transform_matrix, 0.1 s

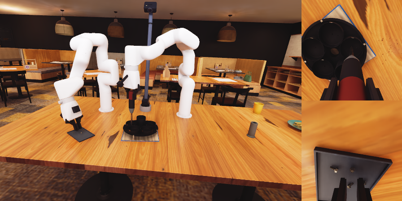R 450 -366 44, 11 33 -94, -94 35 1, 14. L 373 -49 235, 0 0 -100, -50 -86 0, 37. Camera 1243 126 488, -95 -6 -30, -8 100 4
right matrix: -0.332 -0.936 0.115 0.450 -0.877 0.351 0.327 -0.366 -0.346 0.008 -0.938 0.044; gripper: 0.014
left matrix: 0.864 -0.503 -0.002 0.373 -0.503 -0.864 0.000 -0.049 -0.001 0.001 -1.000 0.235; gripper: 0.037

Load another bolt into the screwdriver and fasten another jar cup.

right matrix: -0.332 -0.936 0.115 0.450 -0.877 0.351 0.328 -0.366 -0.347 0.008 -0.938 0.044
left matrix: 0.864 -0.503 -0.001 0.373 -0.503 -0.864 0.001 -0.049 -0.001 0.000 -1.000 0.235; gripper: 0.000
